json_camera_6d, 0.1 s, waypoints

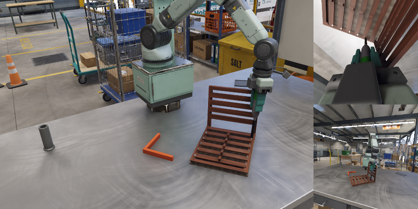R 387 7 1042, -1 92 39, -11 -38 92, 30. Camera 656, -6 -89 -44
{"arm": {"position": [0.387, 0.007, 1.042], "rotation": [-0.994, 0.030, -0.108, -0.111, -0.385, 0.916], "gripper": 0.030}}

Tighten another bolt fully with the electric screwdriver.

{"arm": {"position": [0.387, 0.007, 1.042], "rotation": [-0.994, 0.037, -0.105, -0.111, -0.390, 0.914], "gripper": 0.000}}
